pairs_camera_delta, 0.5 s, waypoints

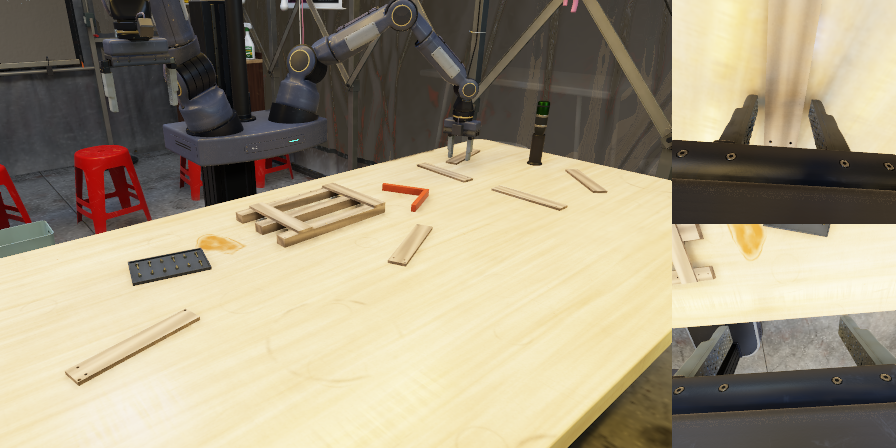R -387 -246 1014, 0 92 40, -77 25 -58, 110. L 417 -232 1699, 0 92 40, 80 24 -55, 52. Base. Camera 477, 0 -92 -40

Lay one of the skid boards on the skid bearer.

R: position x=+0 y=+0 z=+0 rotation rx=-0.2 ry=+0.2 rz=-0.1 | L: position x=+0 y=+0 z=+0 grip=-19
